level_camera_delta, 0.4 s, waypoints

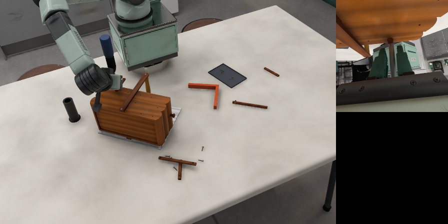R -247 732 898, 11 68 73, -99 0 16, 22. Camera 920, -5 70 71, 100 8 0

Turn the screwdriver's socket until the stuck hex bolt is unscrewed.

R500500500500503499499
